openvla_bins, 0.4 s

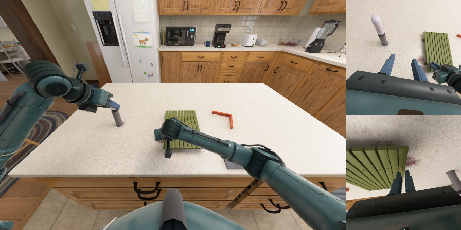R -37 104 589, -15 27 95, -97 17 -20, 10. L -246 -36 454, 11 20 97, 98 11 -13, 45. Base. Head 0 39. Camera 519, 0 -78 -63

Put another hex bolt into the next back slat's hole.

136 109 102 121 129 129 35 128 128 128 128 128 128 104 128 128 128 128 128
